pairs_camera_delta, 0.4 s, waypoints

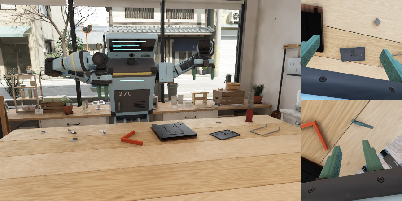R -271 -24 1132, 2 98 20, -87 -8 48, 38. L 337 -144 1282, 2 98 20, 99 -5 14, 110. Base. Camera 1201, -1 -98 -21

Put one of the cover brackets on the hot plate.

R: position x=-83 y=+36 z=+17 rotation rx=+0.4 ry=+16.5 rz=+3.7 grip=-12 | L: position x=+0 y=+0 z=+0 rotation rx=+0.0 ry=+0.0 rz=-0.1
